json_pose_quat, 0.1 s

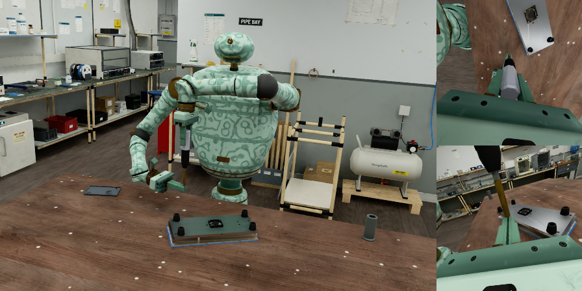R 373 -100 883, 16 98 -9, 99 -16 0, 2. L 374 -91 1079, 0 0 -100, 99 -15 0, 29. Base. Camera 1757 454 1515, -92 -27 -29, -30 95 5
{"right": {"position": [0.373, -0.100, 0.883], "rotation": [0.440, -0.562, -0.477, -0.513], "gripper": 0.002}, "left": {"position": [0.374, -0.091, 1.079], "rotation": [0.000, -0.759, -0.651, -0.002], "gripper": 0.029}, "base": [0.000, 0.000, 0.000]}

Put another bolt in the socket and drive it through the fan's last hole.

{"right": {"position": [0.373, -0.100, 0.885], "rotation": [0.442, -0.559, -0.476, -0.515], "gripper": 0.000}, "left": {"position": [0.374, -0.091, 1.076], "rotation": [0.000, -0.758, -0.652, -0.003], "gripper": 0.019}}
